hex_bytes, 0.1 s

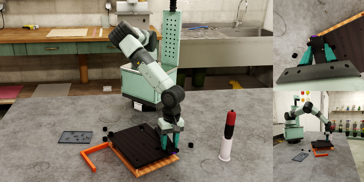R 136 646 911, -1 100 1, -96 -1 -27, 41. Camera 712, 0 40 92, 100 0 0

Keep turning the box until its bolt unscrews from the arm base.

8027FD7FF8078047FF6B4
